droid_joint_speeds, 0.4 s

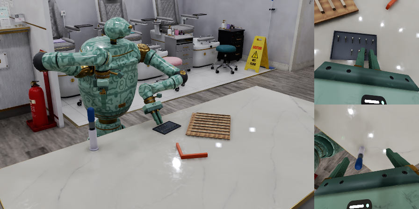R joints 148 64 -122 106 -108 115 -51, 465 -361 281, 0 0 -100, 76 -65 0, 110. L joints 77 21 -99 122 55 -111 131, 462 21 40, 65 -10 -76, -15 -99 0, 13. Torso joints 239. Base. Camera 1573 -1184 816, -63 68 -38, 73 68 0

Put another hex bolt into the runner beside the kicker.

[0.00, 0.00, 0.00, 0.00, 0.00, 0.00, 0.00, 0.00, -0.04, -0.02, -0.02, -0.08, -0.08, 0.06, -0.02, 0.88, 0.000, 0.000, 0.000, 0.000]
